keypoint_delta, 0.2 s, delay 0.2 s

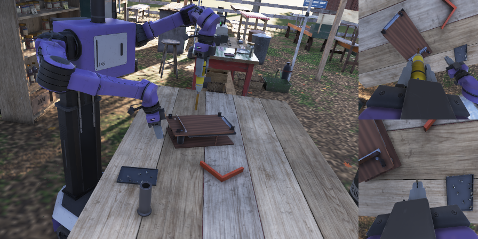R -24 576 993, 31 95 8, 5 7 -100, 2. L 129 328 1140, 0 100 0, -54 0 -84, 34. Base. Camera 685, 4 45 89, 100 -10 0

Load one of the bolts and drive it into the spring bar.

R545488571541478519547478529 L516494513508499523472501467 B500500500
